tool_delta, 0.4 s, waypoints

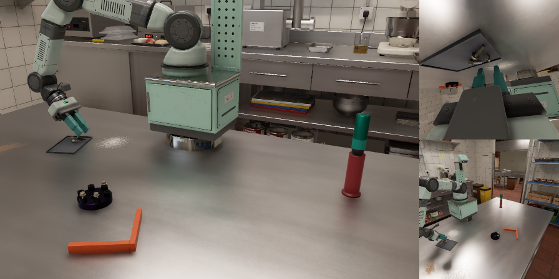R -446 438 1218, 64 71 -31, 43 0 90, 22. Camera 480, 0 36 93, 100 0 0

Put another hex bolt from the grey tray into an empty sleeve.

R501500501500500500500
